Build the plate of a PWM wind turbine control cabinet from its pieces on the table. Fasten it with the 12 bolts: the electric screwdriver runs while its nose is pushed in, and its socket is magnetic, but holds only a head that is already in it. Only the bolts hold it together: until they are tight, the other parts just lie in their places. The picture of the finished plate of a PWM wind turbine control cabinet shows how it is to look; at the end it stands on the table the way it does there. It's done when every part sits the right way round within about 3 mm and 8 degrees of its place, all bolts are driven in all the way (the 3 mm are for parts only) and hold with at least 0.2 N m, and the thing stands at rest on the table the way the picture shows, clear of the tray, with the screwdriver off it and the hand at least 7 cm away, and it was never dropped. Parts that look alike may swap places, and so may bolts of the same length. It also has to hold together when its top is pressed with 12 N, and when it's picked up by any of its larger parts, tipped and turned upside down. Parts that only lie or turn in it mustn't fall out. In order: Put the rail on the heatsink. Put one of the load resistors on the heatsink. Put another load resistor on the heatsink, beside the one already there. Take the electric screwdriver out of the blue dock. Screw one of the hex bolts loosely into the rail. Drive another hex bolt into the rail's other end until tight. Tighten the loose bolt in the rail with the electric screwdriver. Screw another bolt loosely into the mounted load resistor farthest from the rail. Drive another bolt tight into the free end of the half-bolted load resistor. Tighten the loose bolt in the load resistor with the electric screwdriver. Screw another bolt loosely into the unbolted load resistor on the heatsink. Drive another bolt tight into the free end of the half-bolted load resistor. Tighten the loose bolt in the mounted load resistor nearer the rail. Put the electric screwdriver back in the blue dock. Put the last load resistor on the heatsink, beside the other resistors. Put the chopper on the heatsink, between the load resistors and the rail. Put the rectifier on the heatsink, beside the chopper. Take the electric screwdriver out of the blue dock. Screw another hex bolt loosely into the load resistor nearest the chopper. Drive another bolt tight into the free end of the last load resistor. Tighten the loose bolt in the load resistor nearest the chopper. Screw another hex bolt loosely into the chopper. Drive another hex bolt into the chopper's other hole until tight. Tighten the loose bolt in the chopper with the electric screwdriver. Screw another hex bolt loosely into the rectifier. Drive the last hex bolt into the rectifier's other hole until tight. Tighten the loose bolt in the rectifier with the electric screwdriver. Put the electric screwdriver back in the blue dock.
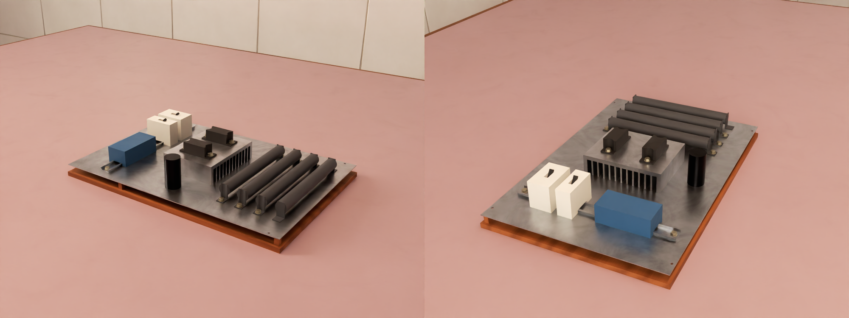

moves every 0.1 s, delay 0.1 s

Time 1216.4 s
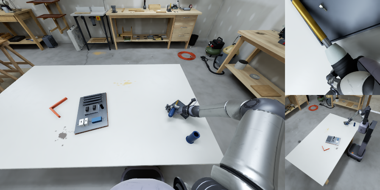C550 R548651352422495562485598490000t514554598i518561605m504533602r489549602e588567286 E500550

R499496498506504511500t502516490
R502496500505504509500m501493495
R504497502
Rt502517489
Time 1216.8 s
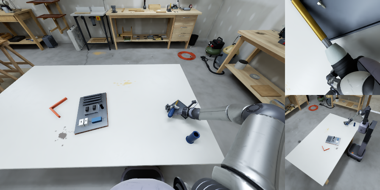C550 R548650352425484564476597496000t514554599i518561605m504532601r489549602e591570284 E500550

Rm501494497
hold
R500499500500500500500
hold
Rm501493496
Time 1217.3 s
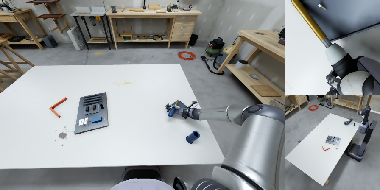C550 R549650352425483564475597497000t514554598i518561605m504533602r489549602e592571284 E500550

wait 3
R498499499
R497499498
R497498498
R497498497499499499500
